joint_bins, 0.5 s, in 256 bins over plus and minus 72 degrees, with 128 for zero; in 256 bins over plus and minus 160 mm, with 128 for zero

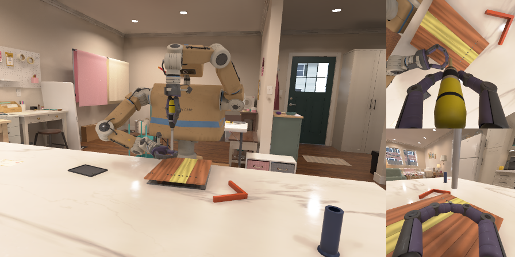R joints 53 27 -110 114 47 -21 127, 391 43 94, 62 78 -2, 78 -62 0, 0, tips 0 -6 130, 0 6 129. L joints 144 -12 -121 70 -69 60 33, 398 44 260, 0 1 -100, 71 70 0, 25, tips 0 21 146, 0 -21 146. Torso joints 387. Base. Camera 1319 361 378, -96 -24 -16, -24 97 4

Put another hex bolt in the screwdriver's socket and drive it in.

120 119 133 129 140 119 112 1 128 128 128 128 128 128 128 128 128 128 128 128 128 20 128 128 128 128 128 128 128 128 128 128
